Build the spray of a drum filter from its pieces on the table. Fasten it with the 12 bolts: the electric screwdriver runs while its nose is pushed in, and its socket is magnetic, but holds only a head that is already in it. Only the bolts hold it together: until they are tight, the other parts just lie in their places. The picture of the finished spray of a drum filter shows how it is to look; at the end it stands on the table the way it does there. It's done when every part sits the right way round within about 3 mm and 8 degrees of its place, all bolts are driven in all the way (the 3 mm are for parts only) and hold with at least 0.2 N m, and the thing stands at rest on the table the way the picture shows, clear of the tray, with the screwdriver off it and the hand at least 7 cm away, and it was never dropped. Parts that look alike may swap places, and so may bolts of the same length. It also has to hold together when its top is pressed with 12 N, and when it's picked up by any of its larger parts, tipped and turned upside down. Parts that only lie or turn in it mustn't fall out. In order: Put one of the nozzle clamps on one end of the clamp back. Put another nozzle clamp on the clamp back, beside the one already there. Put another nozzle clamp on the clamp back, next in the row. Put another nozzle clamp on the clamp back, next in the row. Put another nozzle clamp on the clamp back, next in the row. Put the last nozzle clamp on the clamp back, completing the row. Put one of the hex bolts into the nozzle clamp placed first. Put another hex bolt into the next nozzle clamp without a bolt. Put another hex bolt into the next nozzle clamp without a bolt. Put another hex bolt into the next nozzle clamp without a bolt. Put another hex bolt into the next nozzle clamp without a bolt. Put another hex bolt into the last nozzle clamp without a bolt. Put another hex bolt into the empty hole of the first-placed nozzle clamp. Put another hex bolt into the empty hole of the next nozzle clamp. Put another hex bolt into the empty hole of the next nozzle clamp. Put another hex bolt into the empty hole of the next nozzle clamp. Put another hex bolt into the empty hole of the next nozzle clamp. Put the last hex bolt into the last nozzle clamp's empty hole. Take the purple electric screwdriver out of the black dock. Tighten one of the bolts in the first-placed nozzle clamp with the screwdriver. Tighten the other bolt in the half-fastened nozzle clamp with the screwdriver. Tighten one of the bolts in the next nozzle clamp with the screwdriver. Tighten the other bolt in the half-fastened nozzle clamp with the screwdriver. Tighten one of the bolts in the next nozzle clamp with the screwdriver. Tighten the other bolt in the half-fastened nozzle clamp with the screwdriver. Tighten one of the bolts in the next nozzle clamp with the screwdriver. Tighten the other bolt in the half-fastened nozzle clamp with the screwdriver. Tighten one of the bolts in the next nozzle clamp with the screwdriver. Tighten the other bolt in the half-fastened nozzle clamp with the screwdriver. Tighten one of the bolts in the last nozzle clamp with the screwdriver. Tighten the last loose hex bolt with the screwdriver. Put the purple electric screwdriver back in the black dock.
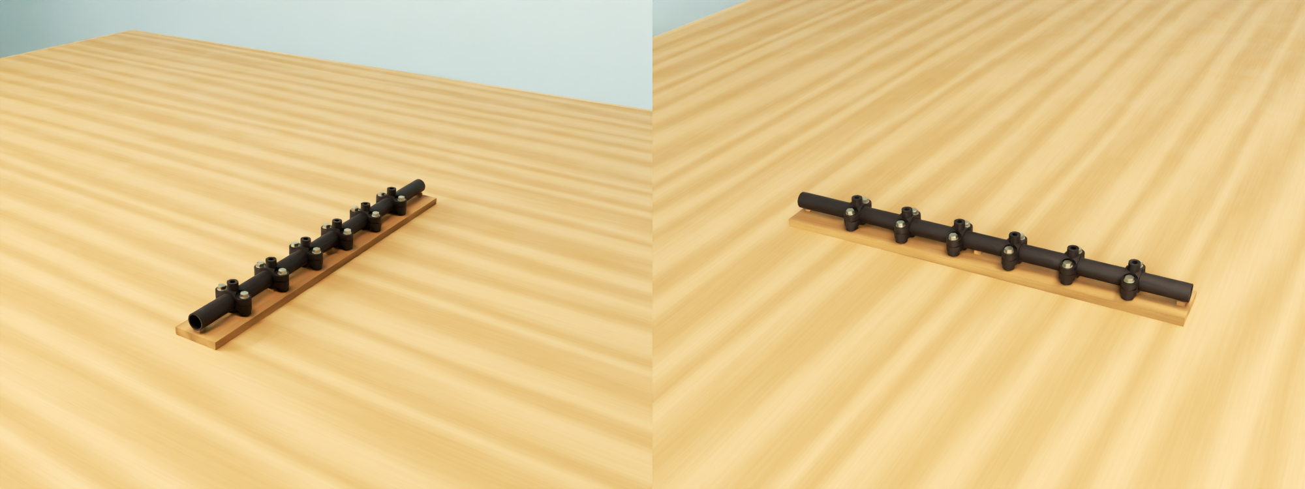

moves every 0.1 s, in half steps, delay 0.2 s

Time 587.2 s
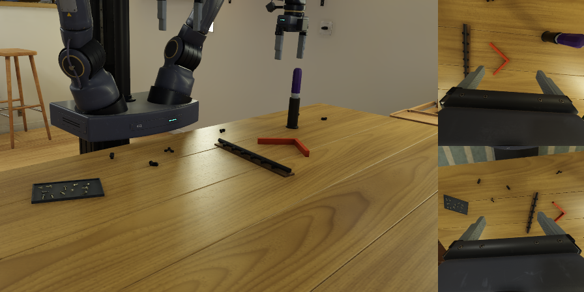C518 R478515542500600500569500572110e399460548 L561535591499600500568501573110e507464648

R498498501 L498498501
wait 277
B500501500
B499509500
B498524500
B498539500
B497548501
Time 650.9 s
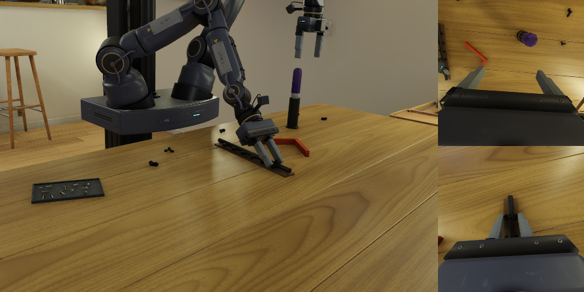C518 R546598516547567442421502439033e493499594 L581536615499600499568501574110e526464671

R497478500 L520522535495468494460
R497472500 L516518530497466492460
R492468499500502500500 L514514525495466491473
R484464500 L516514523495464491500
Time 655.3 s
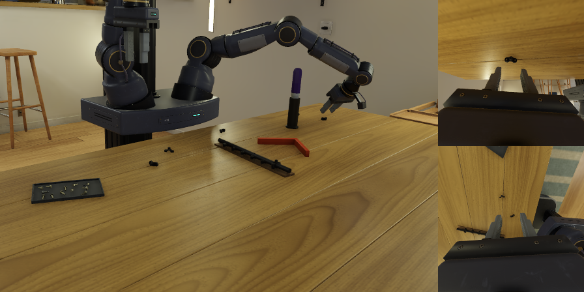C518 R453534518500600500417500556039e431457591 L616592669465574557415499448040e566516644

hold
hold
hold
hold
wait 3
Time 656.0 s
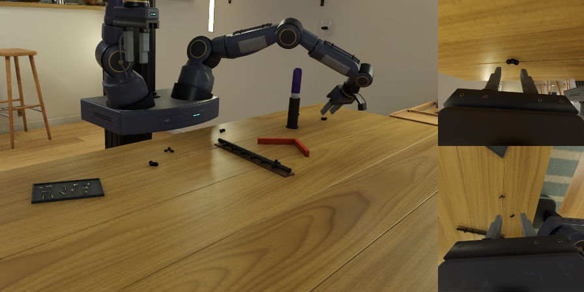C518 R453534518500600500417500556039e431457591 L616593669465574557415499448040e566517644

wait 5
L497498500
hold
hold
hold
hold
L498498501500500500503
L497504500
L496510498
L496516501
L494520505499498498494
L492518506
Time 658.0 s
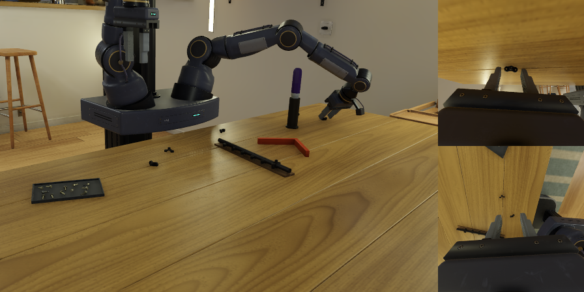C518 R453534518500600500417500556039e431457591 L615599670464575556415500447038e566518644

hold
L497498500500500500488
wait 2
L498498501
hold
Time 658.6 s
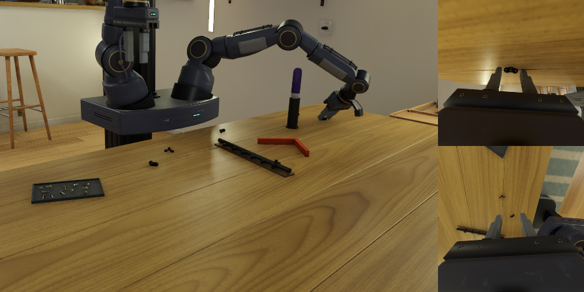C518 R453534518500600500417500556039e431457591 L614599671465574557415500447038e566518644

hold
hold
L497498500500502500496
hold
hold
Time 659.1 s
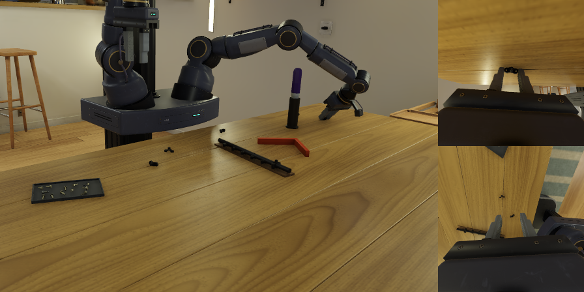C518 R453534518500600500417500556039e431457591 L614599671465574557415500447029e566518644

hold
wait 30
L498492501
L498484501
L497478500
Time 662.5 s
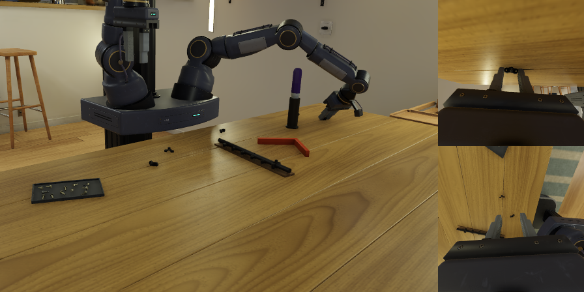C518 R453534518500600500417500556039e431457591 L614599671465574557415500448029e566518644

L495472494
L489464476496498498500
L480456455493498498500
L471458434488498494500e473444491
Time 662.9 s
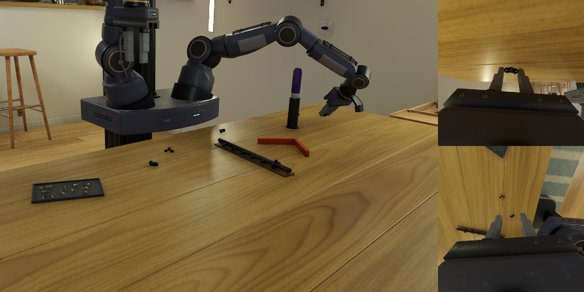C518 R453534518500600500417500556039e431457591 L613593668465575556415500447029e564513643

L466466417481498489500
L464476411478498484500
L465486406475496484500
L463494404473496485500
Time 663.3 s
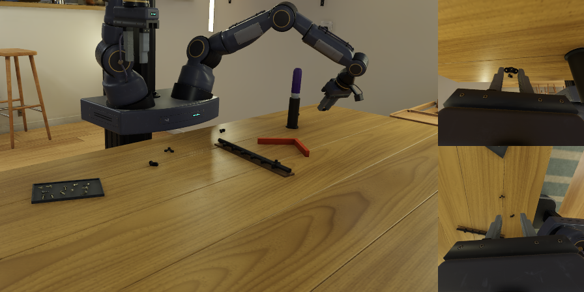C518 R453534518500600500417500556039e431457591 L607586651471584546416500446029e557499641

L463500404472498484500
L460500410472498484500
L455500413472496484500
L449498415474496483500
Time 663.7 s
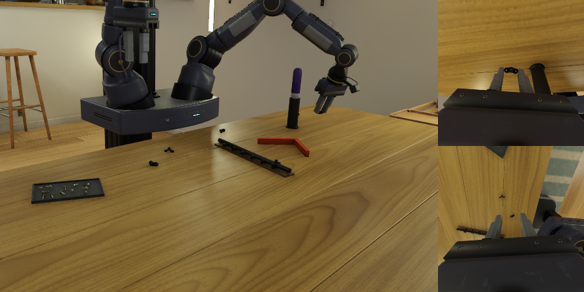C518 R453534518500600500417500556039e431457591 L598586630481595527417499445029e548488640

L445498413474498483500
L443500417474498483500e463464511
L440502417471498482500
L439500418471498482500e448468485
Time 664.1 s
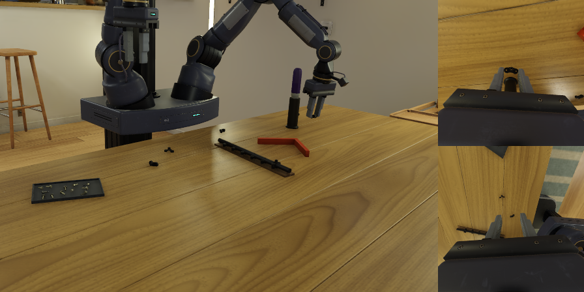C518 R453535517500600500417500556039e431457591 L587586612494600507418499443029e539479641

L436498418474496483500e435472462
L436496418475496481500e432478459
L440496420474498483500e435484462
L441498422474498483500e436490461
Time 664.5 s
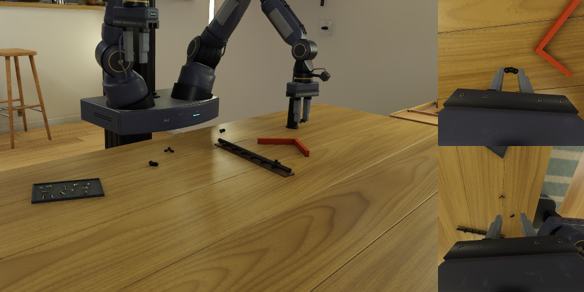C518 R453534517500600500417500556039e431457591 L573587593508599487419499441029e526472635

L441498422474498483500e436496461
L442498419475498481500
L443496417474498480500e447504465
L445498416472496481500
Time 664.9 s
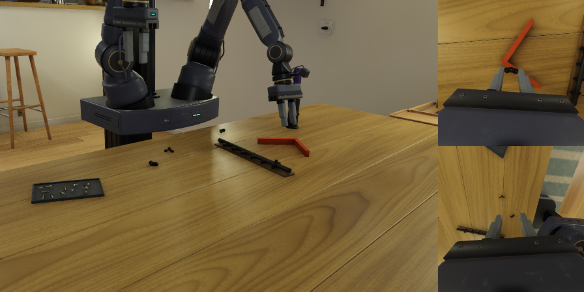C518 R453535517500600500417500556039e431457591 L561587575522592469420498440029e512471627

L449500415474496483500
L452500413475498481500e489520470
L451500411474498480500e497524467
L454504414475498481500
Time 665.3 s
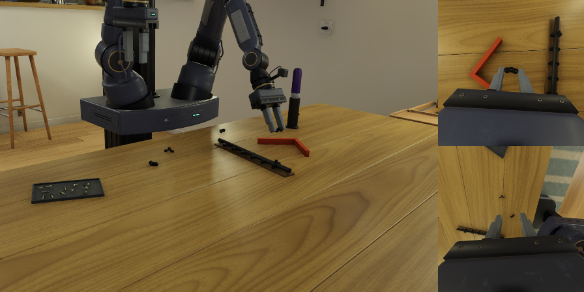C518 R453535517500600500417500556039e431457590 L549587556535581452421498438029e505474619

L452508413478498484500e496540452
L460516422483498488500
L467522435489500493500
L474520454495502497500
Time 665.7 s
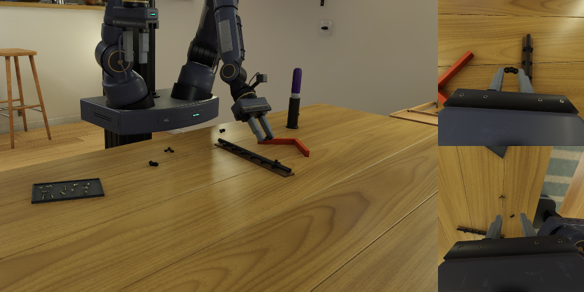C518 R453535517500600500417500556039e431457591 L540590538546568442423498437029e503482609

L486512475
L493506488
L498502497
hold
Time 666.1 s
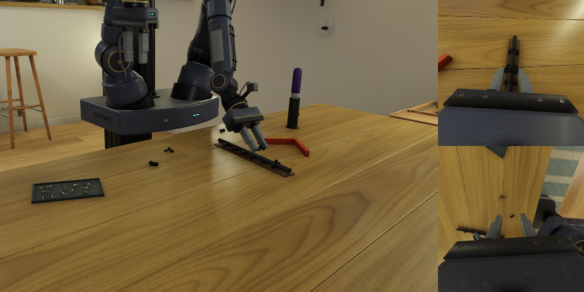C518 R452535517500600500417500556039e431457591 L536593530546566440422498437029e500487604

L500498503
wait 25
L500498500499500498508
L505502496
L508504491
L513508485
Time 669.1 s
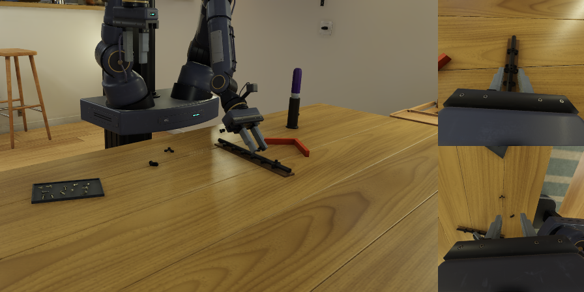C518 R452535517500600500417500556039e431457590 L536594530547565440422498437029e500488604

L512510483e497518487
L510510490
L505506496
L503506500
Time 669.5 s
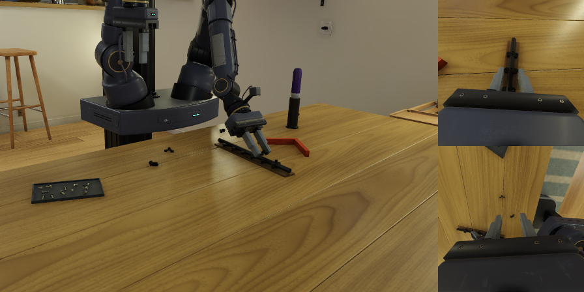C518 R453535517500600500417500556039e431457591 L539596526547565440422498437029e500491601

L501506502
L501506502
L500506503
L500504503
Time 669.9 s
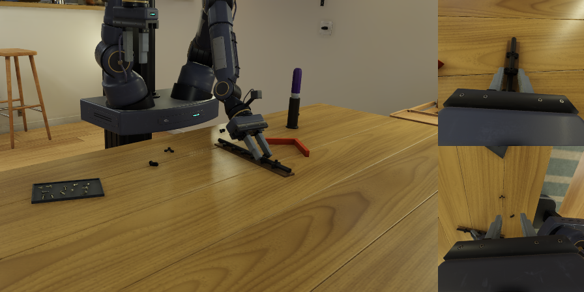C518 R452535517500600500417500556039e431457591 L539598526547565440422498437029e501493600

L500502503
hold
hold
hold
